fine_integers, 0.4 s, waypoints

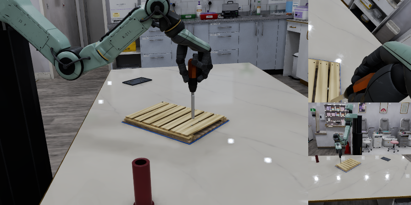R 506 521 199, 0 -4 -100, 26 96 -4, 19, tips 21 36 149, 31 73 149, 10 76 149, -14 51 67. Base. Camera 1287 -96 445, -82 48 -32, 52 85 -5
50612,52053,19903,4142,31092,-574,1940,2078,3608,14858,3117,7282,14923,958,7632,14935,-1413,5141,6739,0,0,0

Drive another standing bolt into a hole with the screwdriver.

50507,51883,19703,4160,31090,-745,385,2422,7430,13306,2720,5351,14126,771,5645,14013,-1416,5148,6740,19,-1,4
